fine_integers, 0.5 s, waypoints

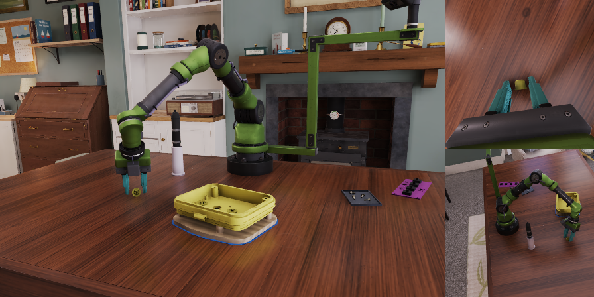R 383 -229 25, -30 -22 -93, -57 82 -1, 38. Camera 1210 401 343, -90 -38 -20, -38 92 -2
38345,-22876,2493,8322,-26448,1701,3787

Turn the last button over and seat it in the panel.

39044,-22219,2091,6581,-20641,3590,3787
